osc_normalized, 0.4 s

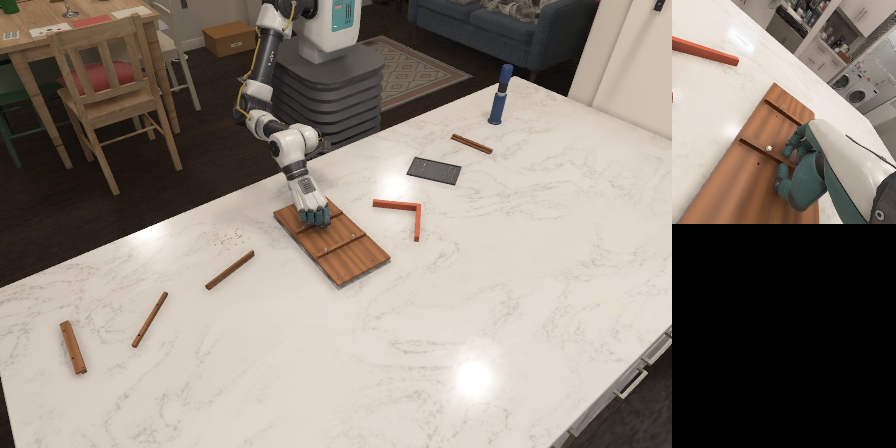R 541 -430 16, 11 0 -99, 99 -10 11, 2, tips 17 34 106, 19 58 107, 7 44 65, -10 42 57, -21 41 52. Base. Camera 1293 -927 832, -60 44 -67, 60 80 -1

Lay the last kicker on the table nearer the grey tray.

[-0.001, -0.001, 0.039, 0.000, 0.000, 0.000, 0.86, -0.001, -0.020, 0.000, -0.006, 0.018, 0.000, 0.000, -0.005, 0.052, 0.001, -0.005, 0.032, -0.004, -0.008, 0.033, 0.000, 0.000, 0.000]
